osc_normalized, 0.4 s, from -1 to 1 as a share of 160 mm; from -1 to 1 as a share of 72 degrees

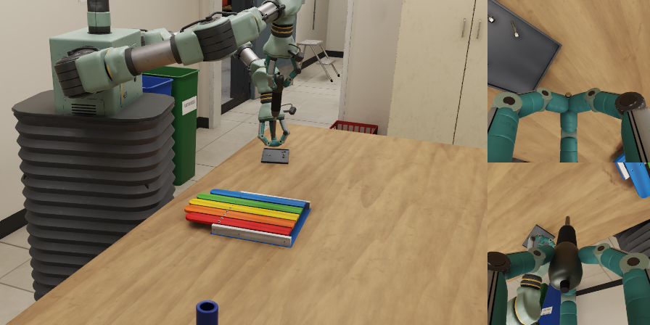R 533 58 1088, -6 23 -97, -99 -17 2, 28, tips 0 -25 144, 18 10 143, -18 10 143. L 526 255 829, 19 -27 -94, 88 -37 28, 0, tips 0 7 133, 7 -4 133, -6 -4 132. Base. Camera 621 -1565 1421, -10 94 -34, 99 12 2

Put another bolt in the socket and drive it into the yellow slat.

[0.000, 0.000, 0.000, 0.000, 0.000, 0.000, 0.81, 0.000, 0.000, 0.000, 0.000, 0.000, 0.000, 0.000, 0.000, 0.000, -0.025, -0.292, 0.150, -0.040, -0.321, -0.561, 1.00, 0.000, 0.000, 0.000, 0.000, 0.000, 0.000, 0.000, 0.000, 0.000, 0.000, 0.000, 0.000]
